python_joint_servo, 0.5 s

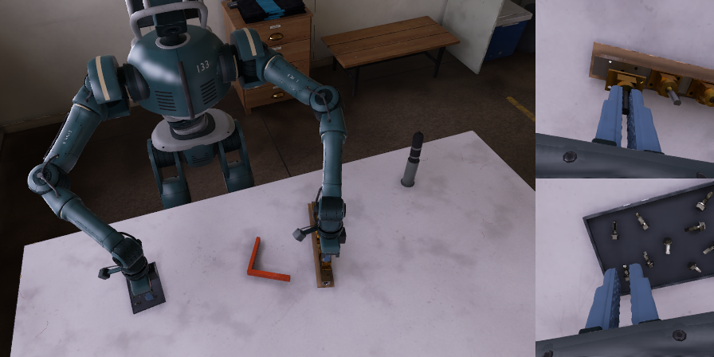R joints 63 40 -85 78 -108 74 -55, 508 -247 37, 0 0 -100, -100 -8 0, 11. L joints 87 28 -117 54 -74 67 97, 590 268 98, -1 0 -100, -96 27 1, 7. Torso joints 429. Base. Camera 1198 -37 1123, -67 17 -72, 29 96 -5
right.servo_j([1.103, 0.705, -1.477, 1.362, -1.877, 1.294, -0.965])
right.gripper.move(0.011)
left.servo_j([1.527, 0.494, -2.040, 0.949, -1.292, 1.163, 1.701])
left.gripper.move(0.007)
torso.move(0.429)
base.move(0.000, 0.000, 0.000)

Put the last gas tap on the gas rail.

left.servo_j([1.486, 0.472, -2.038, 0.908, -1.295, 1.138, 1.685])
left.gripper.move(0.000)
